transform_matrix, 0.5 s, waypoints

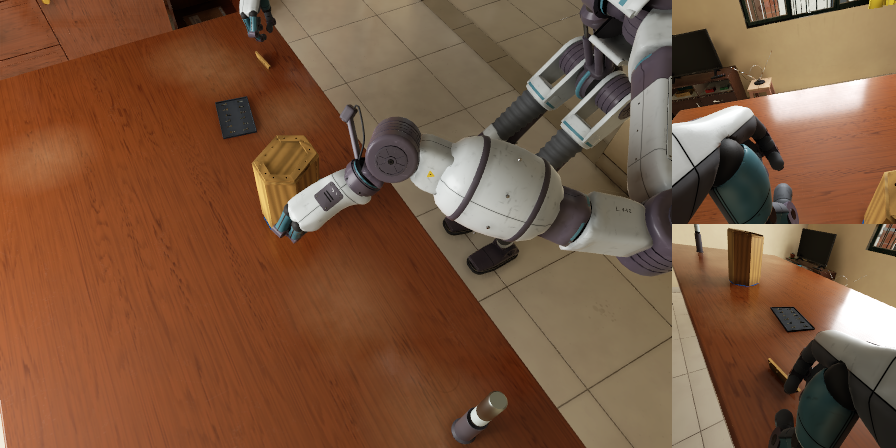R 675 -560 44, -22 26 -94, 70 71 3, 12, tips 24 35 134, 26 81 135, 9 54 93. L 852 277 244, 10 -34 -94, -95 -31 1, 9, tips 24 -37 133, 26 -80 135, 9 -54 92. Base. Camera 994 772 1008, -21 -51 -83, -92 38 1
right matrix: -0.673 0.705 -0.224 0.675 0.656 0.709 0.259 -0.560 0.341 0.027 -0.940 0.044; gripper: 0.012; thumb: 0.024 0.035 0.134; index: 0.026 0.081 0.135; middle: 0.009 0.054 0.093
left matrix: 0.292 -0.951 0.100 0.852 -0.889 -0.308 -0.338 0.277 0.352 0.010 -0.936 0.244; gripper: 0.009; thumb: 0.024 -0.037 0.133; index: 0.026 -0.080 0.135; middle: 0.009 -0.054 0.092
base: 0.000 0.000 0.000

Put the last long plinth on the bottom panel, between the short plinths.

right matrix: -0.924 0.179 -0.339 0.684 0.159 0.984 0.084 -0.542 0.348 0.024 -0.937 0.047; gripper: 0.011
left matrix: 0.292 -0.951 0.100 0.852 -0.889 -0.308 -0.339 0.278 0.353 0.010 -0.935 0.244; index: 0.026 -0.079 0.135; middle: 0.009 -0.054 0.093
